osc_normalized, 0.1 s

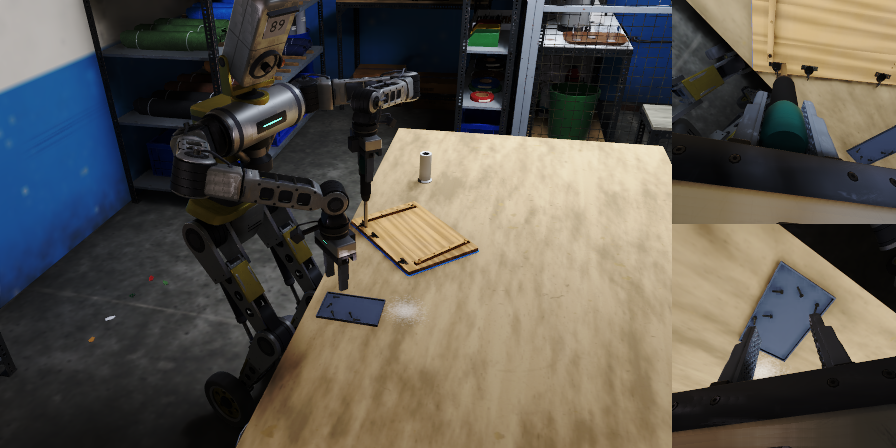R 478 -226 99, 0 0 -100, -90 43 0, 53. L 333 117 185, 0 0 -100, 83 -56 0, 36. Base. Camera 1139 -1091 888, -52 69 -51, 81 59 -4

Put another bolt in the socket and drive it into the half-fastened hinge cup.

[-0.003, -0.007, -0.016, 0.002, 0.006, 0.176, 0.08, 0.000, 0.000, 0.000, 0.000, 0.000, 0.000, 0.53, 0.000, 0.000, 0.000]
